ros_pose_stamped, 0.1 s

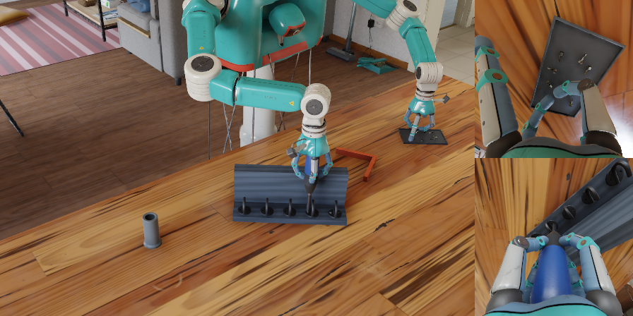R 524 -337 907, 2 1 -100, -75 66 -1, 28, tips 0 -20 123, 20 0 122, 0 21 123, -22 0 122. L 481 291 779, 0 0 -100, 95 30 0, 4, tips 0 9 111, 96 0 109, 0 -9 111, -94 0 110. Base. Camera 1241 -1269 1702, -62 57 -54, 68 73 0
right_pose: {position: {x: 0.5236, y: -0.3368, z: 0.9070}, orientation: {x: -0.410, y: 0.912, z: 0.000, w: 0.009}}
right_gripper: {position: 0.0279}
right_thumb: {thumb_x: 0.0000, thumb_y: -0.0202, thumb_z: 0.1230}
right_index: {index_x: 0.0199, index_y: 0.0000, index_z: 0.1223}
right_middle: {middle_x: 0.0000, middle_y: 0.0212, middle_z: 0.1226}
right_ring: {ring_x: -0.0216, ring_y: 0.0000, ring_z: 0.1220}
left_pose: {position: {x: 0.4814, y: 0.2915, z: 0.7794}, orientation: {x: -0.592, y: -0.806, z: 0.001, w: 0.002}}
left_gripper: {position: 0.0044}
left_thumb: {thumb_x: 0.0000, thumb_y: 0.0088, thumb_z: 0.1109}
left_index: {index_x: 0.0959, index_y: 0.0000, index_z: 0.1089}
left_middle: {middle_x: 0.0000, middle_y: -0.0090, middle_z: 0.1113}
left_ring: {ring_x: -0.0943, ring_y: 0.0000, ring_z: 0.1103}
base: {forward: 0.0000, left: 0.0000, turn_left: 0.000}

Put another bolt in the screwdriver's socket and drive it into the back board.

right_pose: {position: {x: 0.5227, y: -0.3370, z: 0.9006}, orientation: {x: -0.410, y: 0.912, z: 0.001, w: 0.007}}
right_gripper: {position: 0.0132}
right_thumb: {thumb_x: 0.0010, thumb_y: 0.0118, thumb_z: 0.1010}
right_index: {index_x: -0.0222, index_y: 0.0010, index_z: 0.0873}
right_middle: {middle_x: 0.0030, middle_y: -0.0209, middle_z: 0.0877}
right_ring: {ring_x: 0.0184, ring_y: 0.0010, ring_z: 0.0901}
left_pose: {position: {x: 0.4820, y: 0.2913, z: 0.7792}, orientation: {x: -0.592, y: -0.806, z: 0.001, w: 0.002}}
left_gripper: {position: 0.0047}
left_thumb: {thumb_x: 0.0000, thumb_y: 0.0089, thumb_z: 0.1113}
left_index: {index_x: 0.0963, index_y: 0.0000, index_z: 0.1087}
left_middle: {middle_x: 0.0000, middle_y: -0.0093, middle_z: 0.1115}
left_ring: {ring_x: -0.0967, ring_y: 0.0000, ring_z: 0.1080}
base: {forward: 0.0001, left: 0.0000, turn_left: 0.000}
